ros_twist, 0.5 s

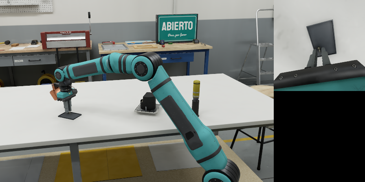R 643 700 28, 0 0 -100, -82 58 0, 16. Camera -814 509 607, 94 -15 -32, -16 -99 -2

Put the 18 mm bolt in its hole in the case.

twist: {linear: {x: -0.002, y: 0.001, z: -0.012}, angular: {x: 0.00, y: 0.00, z: 0.00}}
gripper: {position: 0.016}
